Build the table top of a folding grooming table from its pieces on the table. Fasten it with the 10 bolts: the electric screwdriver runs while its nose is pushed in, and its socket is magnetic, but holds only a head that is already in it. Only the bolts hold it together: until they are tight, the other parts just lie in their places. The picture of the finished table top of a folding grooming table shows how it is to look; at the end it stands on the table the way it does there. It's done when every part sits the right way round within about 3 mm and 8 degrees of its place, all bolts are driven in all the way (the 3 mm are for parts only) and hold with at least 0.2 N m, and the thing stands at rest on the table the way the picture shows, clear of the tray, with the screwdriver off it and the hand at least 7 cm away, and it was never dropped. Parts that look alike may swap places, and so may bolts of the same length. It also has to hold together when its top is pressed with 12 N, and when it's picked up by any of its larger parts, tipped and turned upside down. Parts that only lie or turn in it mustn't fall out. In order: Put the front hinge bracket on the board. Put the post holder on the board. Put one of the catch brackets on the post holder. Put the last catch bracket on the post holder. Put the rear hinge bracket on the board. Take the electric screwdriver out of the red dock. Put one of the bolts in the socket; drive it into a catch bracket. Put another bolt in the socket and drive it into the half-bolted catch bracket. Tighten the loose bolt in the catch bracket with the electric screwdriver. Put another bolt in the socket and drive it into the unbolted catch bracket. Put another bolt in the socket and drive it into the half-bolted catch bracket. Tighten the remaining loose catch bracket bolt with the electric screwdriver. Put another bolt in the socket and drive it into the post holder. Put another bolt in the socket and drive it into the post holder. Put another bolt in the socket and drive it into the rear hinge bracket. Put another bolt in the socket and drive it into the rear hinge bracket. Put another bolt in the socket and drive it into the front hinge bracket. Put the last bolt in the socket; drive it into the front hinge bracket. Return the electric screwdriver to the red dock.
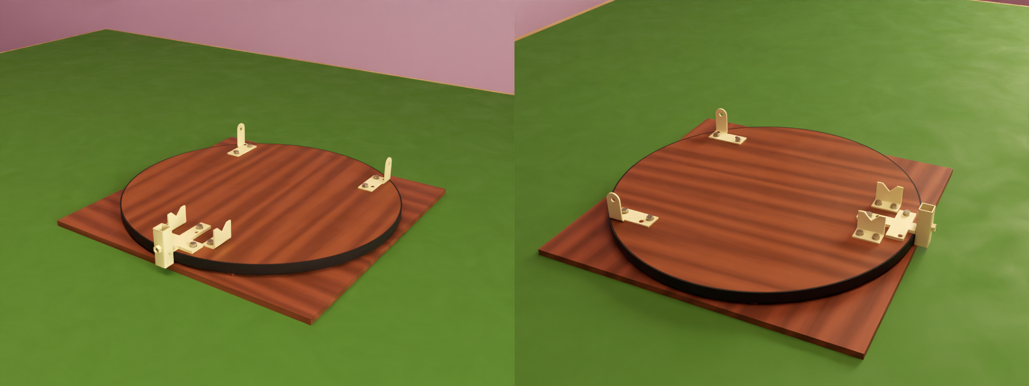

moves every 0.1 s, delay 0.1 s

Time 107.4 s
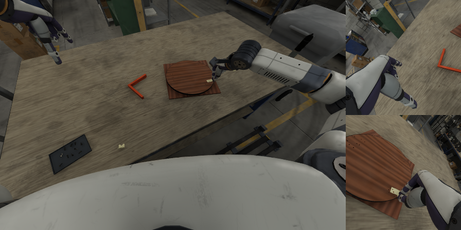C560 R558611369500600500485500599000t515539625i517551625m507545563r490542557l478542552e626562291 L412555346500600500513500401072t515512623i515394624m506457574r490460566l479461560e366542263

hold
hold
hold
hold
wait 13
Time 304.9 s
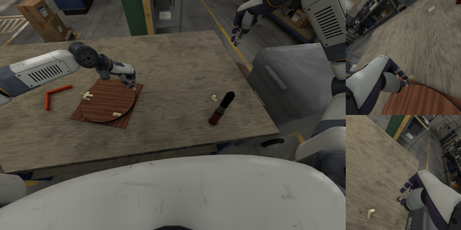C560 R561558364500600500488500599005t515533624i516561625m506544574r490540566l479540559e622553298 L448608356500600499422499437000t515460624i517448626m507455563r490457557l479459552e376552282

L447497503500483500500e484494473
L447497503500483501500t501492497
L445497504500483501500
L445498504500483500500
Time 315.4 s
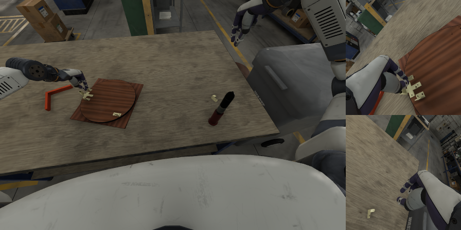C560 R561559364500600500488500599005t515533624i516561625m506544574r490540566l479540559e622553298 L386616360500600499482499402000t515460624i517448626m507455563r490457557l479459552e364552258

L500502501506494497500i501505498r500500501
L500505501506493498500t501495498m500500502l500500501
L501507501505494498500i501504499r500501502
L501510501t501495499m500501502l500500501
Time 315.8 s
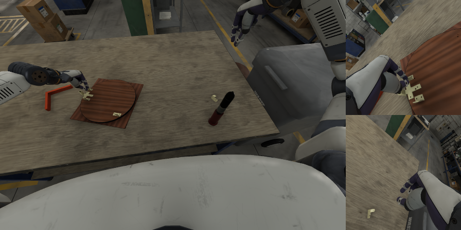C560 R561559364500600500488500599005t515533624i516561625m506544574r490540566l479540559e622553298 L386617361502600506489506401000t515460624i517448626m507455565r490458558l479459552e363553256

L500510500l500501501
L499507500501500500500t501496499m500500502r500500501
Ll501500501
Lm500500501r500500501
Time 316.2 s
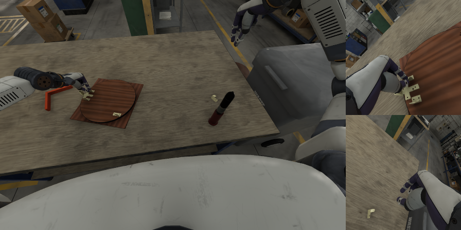C560 R561559364500600500488500599005t515533624i516561625m506544574r490540566l479540559e622553298 L386620361503600508491509401000t515460624i517448626m507456567r490458559l478460553e363554255

hold
hold
hold
hold
Ll500501501
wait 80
L500501500
L500502499503499500500t502496499
L500503498505499499500
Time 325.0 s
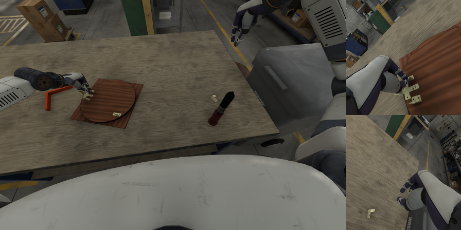C560 R561559364500600500488500599005t515533624i516561625m506544574r490540566l479540559e622553298 L386620361503600509491509401000t515460624i517448626m507456568r490459560l479460555e363554255

L500503498
hold
L500502500
hold
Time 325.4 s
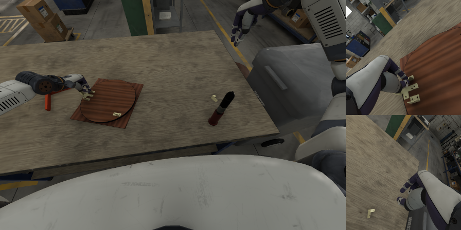C560 R561559364500600500488500599005t515533624i516561625m506544574r490540566l479540559e622553298 L386621361504599513492513401000t516461624i517448626m507456568r490459560l479460555e363554253

hold
Lt499496499i500504499
hold
hold
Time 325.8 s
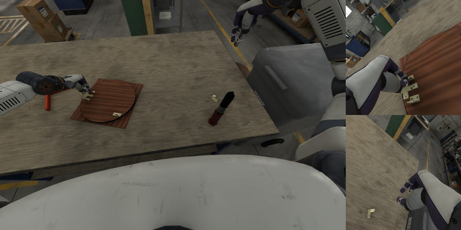C560 R561559364500600500488500599005t515533624i516561625m506544574r490540566l479540559e622553298 L386622361504599513492513401000t516459624i517450625m507456568r490459560l479460555e363555253

Li501504499
hold
hold
hold
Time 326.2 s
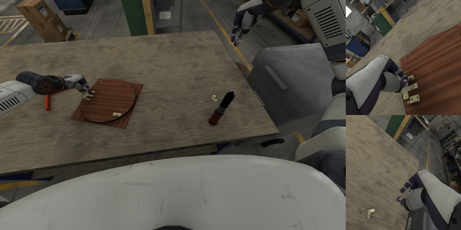C560 R561559364500600500488500599005t515533624i516561625m506544574r490540566l479540559e622553298 L386622361504599513492513401000t516459624i517450625m507456568r490459560l479460555e363555253

Lt500496499
hold
hold
hold
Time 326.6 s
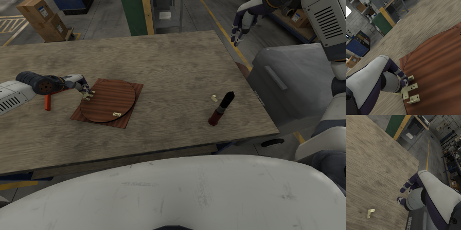C560 R561559364500600500488500599005t515533624i516561625m506544574r490540566l479540559e622553298 L386622361504599513492513401000t516459624i517450625m507456568r490459560l479460555e363555253

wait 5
Li500503499
hold
hold
Lt501496499
hold
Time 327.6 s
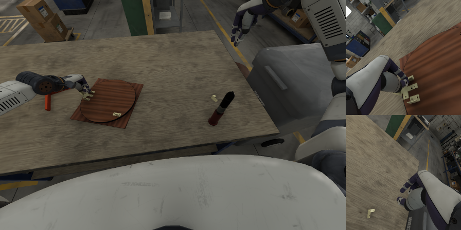C560 R561559364500600500488500599005t515533624i516561625m506544574r490540566l479540559e622553298 L386622361504599513492513401000t516459624i517450625m507456568r490459560l479460555e363555253

hold
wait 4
Lt500495498
hold
hold
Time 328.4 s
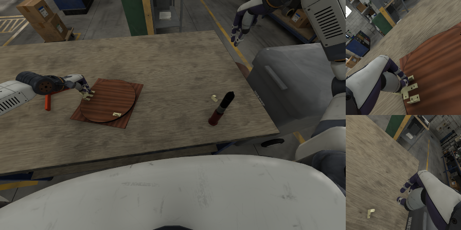C560 R561559364500600500488500599005t515533624i516561625m506544574r490540566l479540559e622553298 L386622361504599513492513401000t516459624i517450625m507456568r490459560l479460555e363555253

hold
Lt501496499
hold
hold
hold
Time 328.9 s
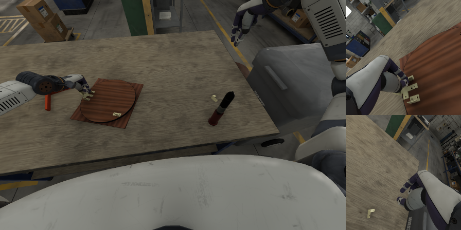C560 R561559364500600500488500599005t515533624i516561625m506544574r490540566l479540559e622553298 L386622361504599513492513401000t516459624i517450625m507456568r490459560l479460555e363555253

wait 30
Lt500495498
hold
hold
hold
hold
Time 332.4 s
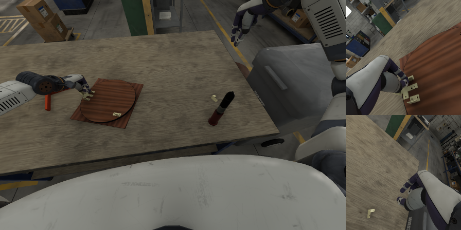C560 R561559364500600500488500599005t515533624i516561625m506544574r490540566l479540559e622553298 L386622361504599513492513401000t516459624i517450625m507456568r490459560l479460555e363555253

hold
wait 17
L500500501499500501500
L500500501498500501500
hold
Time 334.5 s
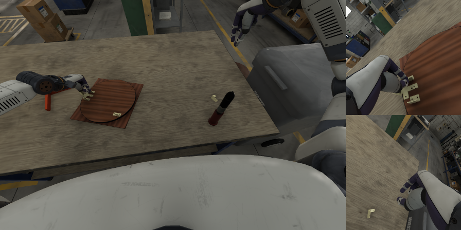C560 R561559364500600500488500599005t515533624i516561625m506544574r490540566l479540559e622553298 L386622361503599512492512401000t516459624i517450625m507456568r490459560l479460555e363555253

hold
hold
hold
hold
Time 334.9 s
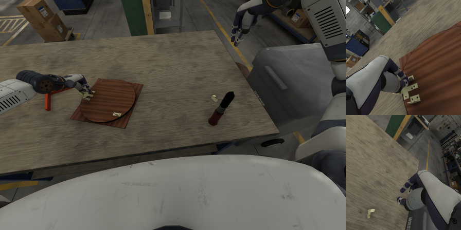C560 R561559364500600500488500599005t515533624i516561625m506544574r490540566l479540559e622553298 L386622361503599511492511401000t516459624i517450625m507456568r490459560l479460555e363554254

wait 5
Lt501496499
hold
hold
hold
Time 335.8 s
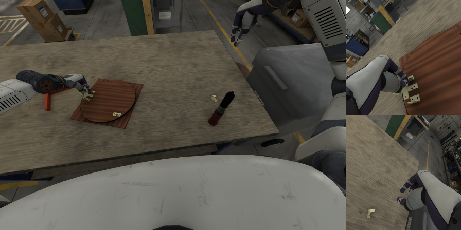C560 R561559364500600500488500599005t515533624i516561625m506544574r490540566l479540559e622553298 L386622361503599511492511401000t516459624i517450625m507456568r490459560l479460555e363554254

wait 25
Lt500495499
hold
hold
Lt501495499i501504499
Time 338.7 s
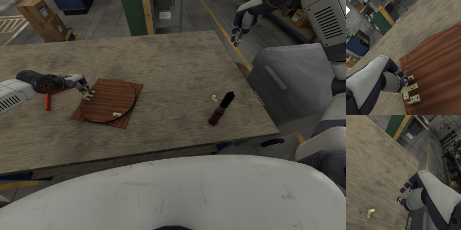C560 R561559364500600500488500599005t515533624i516561625m506544574r490540566l479540559e622553298 L386622361503599511492511401000t516458624i517451625m507456568r490459560l479460555e363554254

hold
hold
hold
Lt500496498
hold
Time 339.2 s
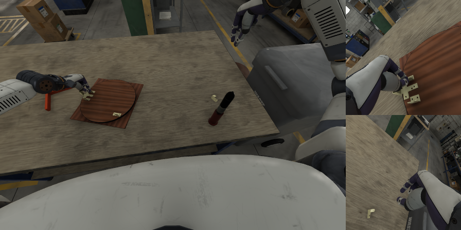C560 R561559364500600500488500599005t515533624i516561625m506544574r490540566l479540559e622553298 L386622361503599511492511401000t516457624i517450625m507456568r490459560l479460555e363554254

hold
hold
hold
hold
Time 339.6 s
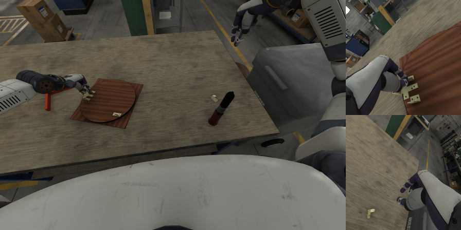C560 R561559364500600500488500599005t515533624i516561625m506544574r490540566l479540559e622553298 L386622361503599511492511401000t516458624i517451625m507456568r490459560l479460555e363554254

hold
Lt501496499
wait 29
L500500500500499500500
L500500501499499499500
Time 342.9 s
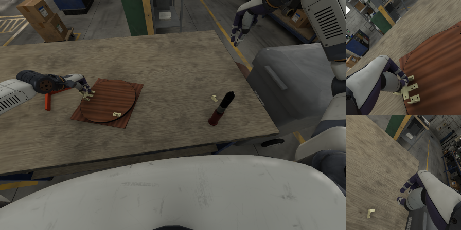C560 R561559364500600500488500599005t515533624i516561625m506544574r490540566l479540559e622553298 L386622361503599511492511401000t516458624i517451625m507456568r490459560l479460555e363554254

L500500501499499499500
hold
hold
hold
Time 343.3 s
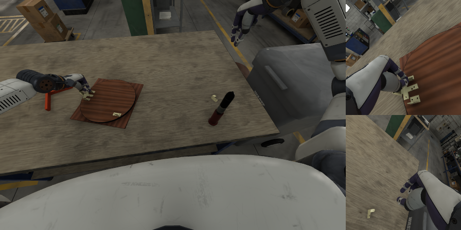C560 R561559364500600500488500599005t515533624i516561625m506544574r490540566l479540559e622553298 L386622361504599510494511401000t516458624i517451625m507456568r490459560l479460555e363554254

hold
hold
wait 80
Lt501497499i500503499
Lt500499500i500501500
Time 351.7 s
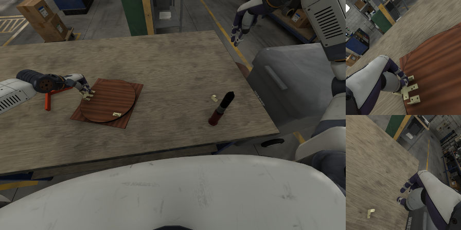C560 R561559364500600500488500599005t515533624i516561625m506544574r490540566l479540559e622553298 L386622361504599510494511401000t516458624i517451625m507456568r490459560l479460555e363554254

Lt500502500i500499500
Lt500504500i500496500
Lt500504500i499495501
Li499494501
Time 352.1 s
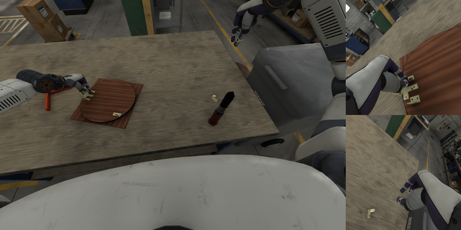C560 R561559364500600500488500599005t515533624i516561625m506544574r490540566l479540559e622553298 L386622361504599510494511401000t516460624i518451625m507456568r490459560l479460555e363554254

Li499493501
Lt500499500i499493501m500500503r500501503l500500502
Lt499500500i499493500m500500505r500501504l500501503
Lm500500505r500501505l500501503
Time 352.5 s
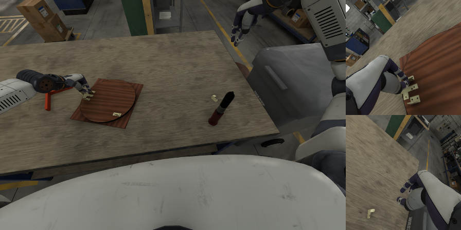C560 R561559364500600500488500599005t515533624i516561625m506544574r490540566l479540559e622553298 L386622361504599510494511401000t516463624i517449625m507456568r490459561l479460555e363554254

Ll500500502
Lm500500502l500500502
Lt500503500i499497500
hold
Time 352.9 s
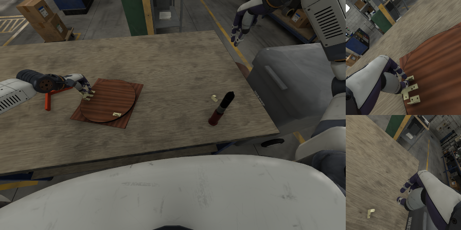C560 R561559364500600500488500599005t515533624i516561625m506544574r490540566l479540559e622553298 L386622361504599510494511401000t515463624i516443625m507456574r490460565l479461559e363554254

hold
hold
L500499500
L500497499
L499492499
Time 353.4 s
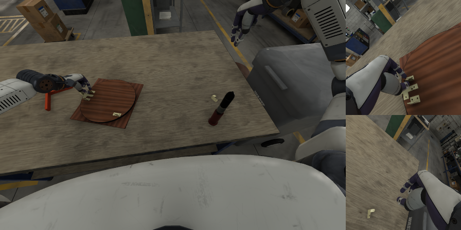C560 R561559364500600500488500599005t515533624i516561625m506544574r490540566l479540559e622553298 L386622361504599510494511401002t515465624i516441625m507456574r490460566l479461560e363554254

L498483499
L499473499
L501460498
L506451497499499500500t501501500i500499500
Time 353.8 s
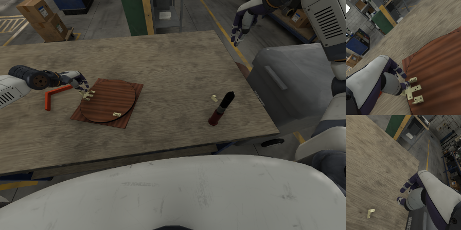C560 R561559364500600500488500599005t515533624i516561625m506544574r490540566l479540559e622553298 L385615361504599510494511401002t515466624i516441625m507456574r490460566l479461560e363553253

L515450493498497500500e499485496
Re500501500 L522452490497495500500t500501500
L525455488497495501500e500487500
L526457487496495501500i500499500
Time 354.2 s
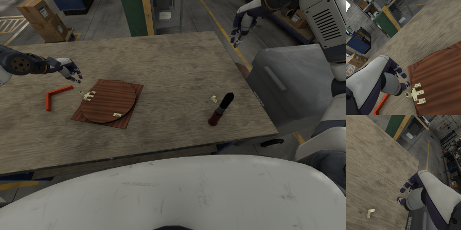C560 R561560364500600500488500599005t515533624i516561625m506544574r490540566l479540559e623554298 L390596358503600509497509400003t515466624i516441625m507456574r490460566l479461560e362549251

L527455487497495501500
L527458485496495501500t500501500
L525458486496495501500
L524460488497495501500e505484512
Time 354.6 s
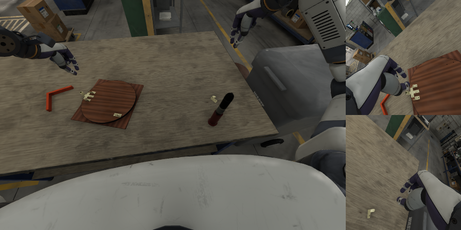C560 R561560364500600500488500599005t515533624i516561625m506544574r490540566l479540559e623554298 L401579352501600505505504400004t515467624i516440625m507456574r490460566l479461560e362545252

L522465490497496500500
L519472492497497500500i499499500
L515477494498498500500
L510485495498499500500i500499500
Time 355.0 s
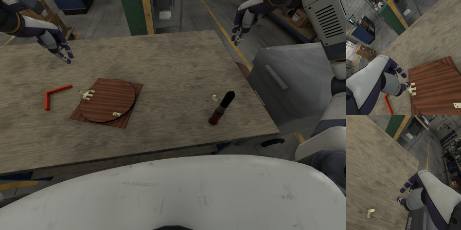C560 R561558364500600500488500599005t515533624i516561625m506544574r490540566l479540559e622553298 L410562347500600501511501401005t515467624i516440625m507456574r490460566l479461560e364537257

L505491498499499500500
hold
hold
hold
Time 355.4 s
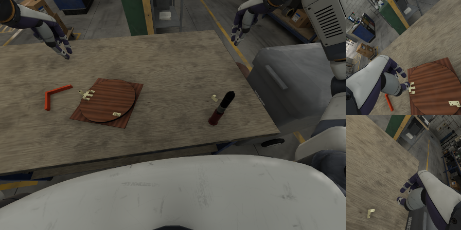C560 R561558364500600500488500599005t515533624i516561625m506544574r490540566l479540559e622553299 L412558346500600499512499401005t515467624i516439625m507456574r490460566l479461560e365535259

hold
hold
L500500500
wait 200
R500503499500496500500t500499500
R499509497500488500500
R499516496500479500500
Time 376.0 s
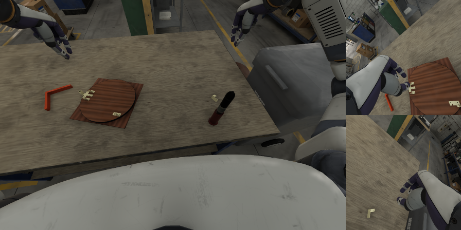C560 R561559363500600500484500599005t515532624i516561625m506544574r490540566l479540559e622554298 L412558346500600499512499401005t515467624i516439625m507456574r490460566l479461560e366535259

R500523494500472500500
R500526494500467500500i499501500
R500527493500466501500e511507483
R499527493500465501500
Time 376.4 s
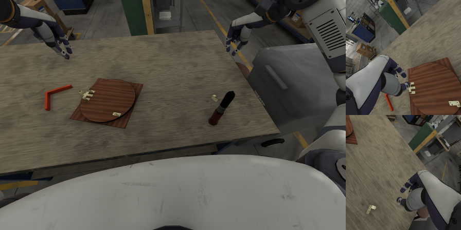C560 R561567361500600500452501588006t515532624i516561625m506544574r490540566l479540559e627557292 L412558346500600499512499401005t515467624i516439625m507456574r490460566l479461560e365535259

R499527494500466500500
R499527494500465500500
R501527493500465500500
R501527493500465501500
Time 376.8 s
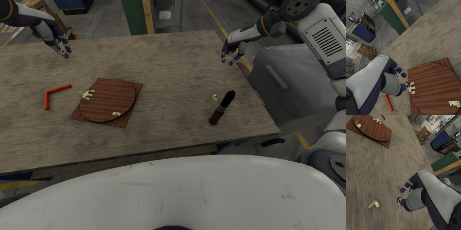C560 R560578358500600500413500549006t515532624i515562626m506544574r490540566l479540559e628560289 L412557346500600499512499401005t515467624i516439625m507456574r490460566l479461560e366535259

R500527494500466500500
R500527495500466500500t500499500
R500526494500465500500
R500527493500465500500
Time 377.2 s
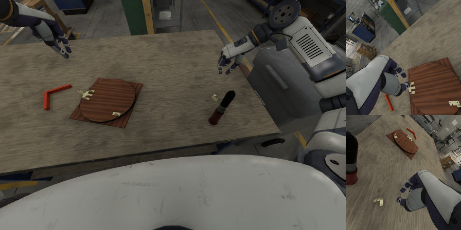C560 R560589356500600500400500502007t515532624i515562626m506544574r490540566l479540559e625565292 L412557346500600499512499401005t515467624i516439625m507456574r490460566l479461560e366535259

R499526493500465500500e483509515
R499526494500467499500i500501500
R499527494500469499500
R499530494500475499500
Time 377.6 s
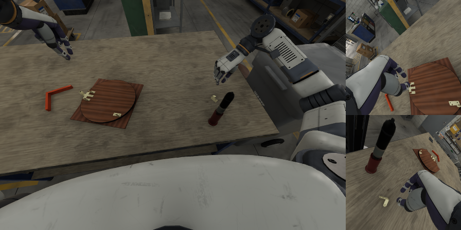C560 R560602353500600500411500455007t515531624i515562625m506544574r490540566l479540559e619571298 L412559346500600499512499401005t515467624i516439625m507456574r490460566l479461560e365535259

R500530497500485500500
R500529499500493500500
R500525500
R499518500500500500500
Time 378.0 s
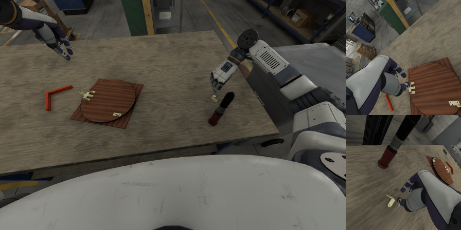C560 R560614352500600500421500438007t515531624i515563626m506544574r490540566l479540559e615576300 L412559346500600499512499401005t515467624i516439625m507456574r490460566l479461560e365535259

hold
R500502500
hold
hold
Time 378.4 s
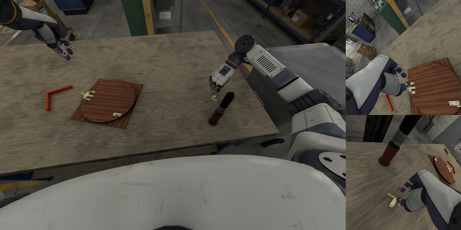C560 R560618352500600500421500439007t515531624i515563626m506544574r490540566l479540559e614578299 L412559346500600499512499401005t515467624i516439625m507456574r490460566l479461560e365535259

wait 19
R501502498
R505508494
R509515490
R509519488
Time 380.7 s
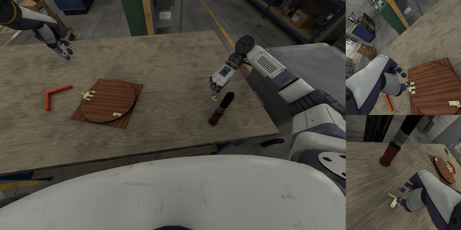C560 R560619351500600500421500439007t515531624i515563626m506544574r490540566l479540559e615578298 L412559346500600499512499401005t515467624i516439625m507456574r490460566l479461560e365535259

R507519490
R504517494
R501513498
R500507500
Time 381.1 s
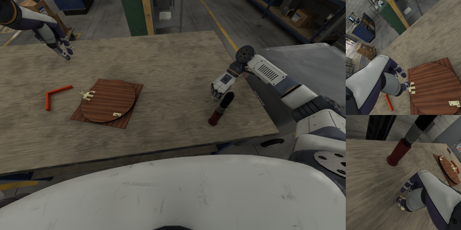C560 R563626347500600500421500439007t515531624i515563626m506544574r490540566l479540559e618580294 L412559346500600499512499401005t515467624i516439625m507456574r490460566l479461560e365535259

hold
hold
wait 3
Rt500505500i500495500
hold
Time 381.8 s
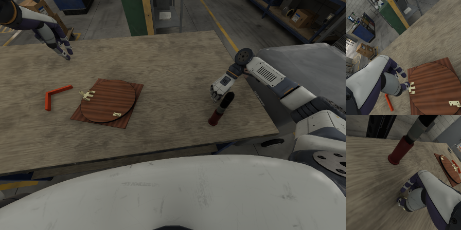C560 R563628347500600500421500439007t515531624i515563626m506544574r490540566l479540559e618580294 L412559346500600499512499401005t515467624i516439625m507456574r490460566l479461560e365535259

Rt500505500i501494500
Rt500505500i501494500
Rt500504500i501494500
Rt500504500i501494500
